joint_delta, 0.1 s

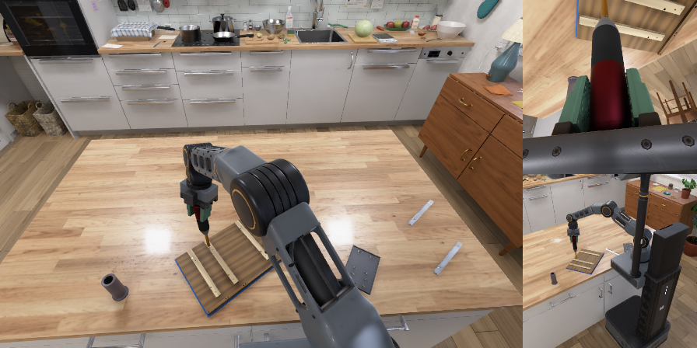R joints -30 50 69 14 69 55, 517 314 223, -22 13 -97, -51 -86 0, 35. Torso joints 555. Base. Camera 23 161 829, 73 -5 -68, -7 -100 0

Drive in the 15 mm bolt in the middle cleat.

R501501503500496498490 B500500500
